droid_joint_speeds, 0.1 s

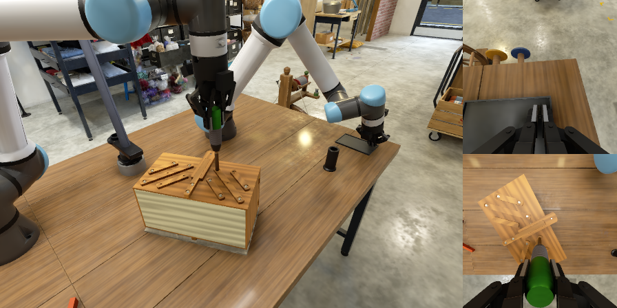R joints 40 14 76 90 90 40, 426 67 336, 0 0 -100, 0 100 0, 31. L joints -34 34 108 162 113 -133, 622 752 31, 4 49 -87, 100 -9 0, 6. Camera 854 -306 619, -58 58 -57, 72 70 -3

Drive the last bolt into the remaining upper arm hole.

[0.00, 0.00, 0.00, 0.00, 0.00, 0.00, 0.75, 0.02, -0.03, -0.05, -0.14, 0.05, 0.15, 1.00]
